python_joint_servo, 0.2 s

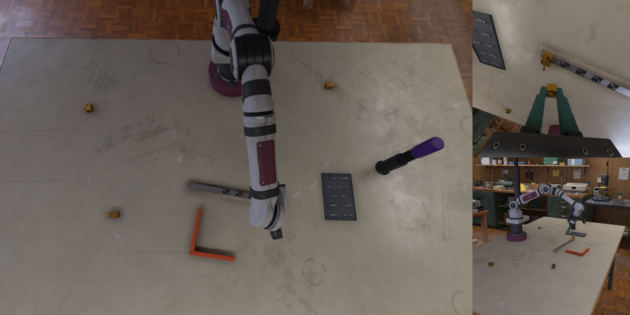R joints -8 57 65 -15 97 147, 417 116 84, -41 18 -89, 7 -97 -22, 20. Camera 559 9 781, -30 1 -95, -1 100 1
arm.servo_j([-0.138, 1.000, 1.139, -0.268, 1.687, 2.565])
arm.gripper.move(0.020)

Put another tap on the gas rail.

arm.servo_j([-0.107, 1.106, 0.948, -0.426, 1.848, 2.698])
arm.gripper.move(0.000)
